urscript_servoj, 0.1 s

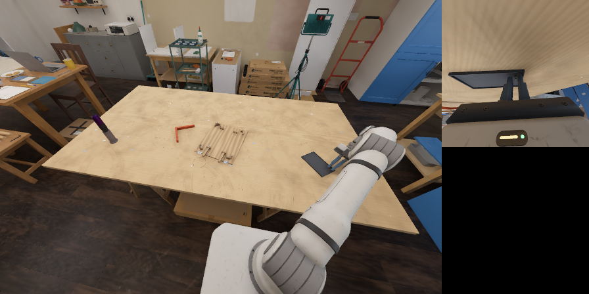R joints 38 67 51 9 101 -168, 545 -335 23, -40 50 -77, -78 -62 0, 10. Torso joints 405. Base. Head 10 48. Camera 1 164 675, 66 12 -74, 18 -98 0
servoj([0.6596, 1.1716, 0.8914, 0.1511, 1.7617, -2.9306])
rq_move(232)
set_torso([0.405])
set_base([0.000, 0.000, 0.0000])
set_head([0.1824, 0.8363])

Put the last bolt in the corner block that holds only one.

servoj([0.6597, 1.1767, 0.8900, 0.1513, 1.7582, -2.9309])
